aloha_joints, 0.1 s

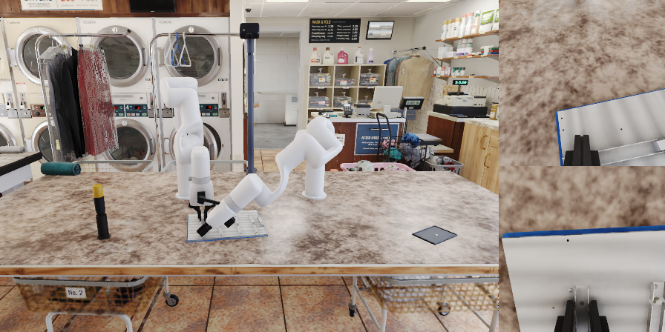R joints 64 0 -43 156 -2 25 -164, 376 -210 34, 0 -1 -100, -11 99 -1, 11. L joints 1 63 50 97 0 12 -71, 529 -184 39, -3 -73 -69, -100 5 -2, 0. Camera 1715 -6 627, -96 0 -27, 0 100 0
[0.015, 1.097, 0.877, 1.692, -0.007, 0.214, -1.244, 0.00, 1.122, -0.007, -0.758, 2.722, -0.026, 0.428, -2.867, 0.13]

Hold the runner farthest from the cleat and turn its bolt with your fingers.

[0.036, 1.126, 0.838, 1.685, -0.009, 0.210, -1.242, 0.00, 1.125, -0.001, -0.754, 2.721, -0.011, 0.425, -2.868, 0.00]
